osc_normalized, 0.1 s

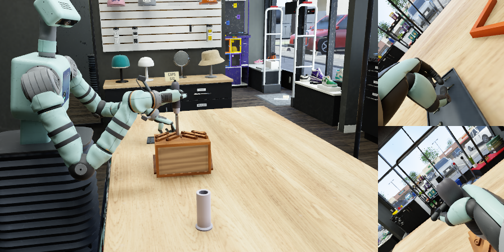R 551 -149 296, 53 85 -4, 85 -53 1, 0, tips 11 46 98, 17 26 97, 5 35 64. L 529 177 20, 11 -6 -99, -99 4 -11, 0, tips 15 -30 91, 15 -49 92, 5 -37 62. Base. Camera 354 -1507 543, 16 95 -27, 99 -17 -3

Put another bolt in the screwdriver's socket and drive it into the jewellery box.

[0.000, 0.000, 0.000, 0.000, 0.000, 0.000, 1.00, 0.000, 0.000, 0.000, 0.000, 0.000, 0.000, 0.000, 0.000, 0.000, 0.003, -0.008, -0.008, -0.002, 0.019, -0.031, 1.00, 0.000, 0.000, 0.000, 0.000, 0.000, 0.000, 0.000, 0.000, 0.000, 0.000, 0.000, 0.000]
